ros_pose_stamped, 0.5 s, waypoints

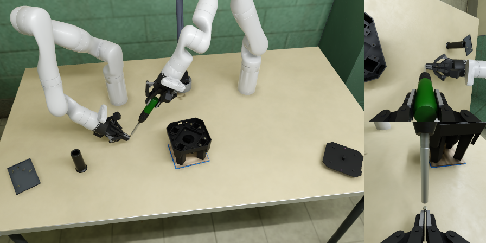R 359 -293 57, 0 71 -70, 100 0 0, 2. L 360 -153 250, 0 -51 -86, 0 -86 51, 31. Camera 1292 -143 1121, -68 7 -73, 12 99 -1
right_pose: {position: {x: 0.3594, y: -0.2932, z: 0.0574}, orientation: {x: -0.654, y: -0.652, z: -0.272, w: 0.272}}
right_gripper: {position: 0.0018}
left_pose: {position: {x: 0.3604, y: -0.1527, z: 0.2503}, orientation: {x: 0.965, y: -0.001, z: 0.000, w: 0.263}}
left_gripper: {position: 0.0306}

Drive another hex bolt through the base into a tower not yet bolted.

right_pose: {position: {x: 0.3594, y: -0.2932, z: 0.0584}, orientation: {x: -0.654, y: -0.652, z: -0.272, w: 0.272}}
right_gripper: {position: 0.0004}
left_pose: {position: {x: 0.3612, y: -0.1565, z: 0.2449}, orientation: {x: 0.964, y: -0.001, z: 0.000, w: 0.266}}
left_gripper: {position: 0.0209}
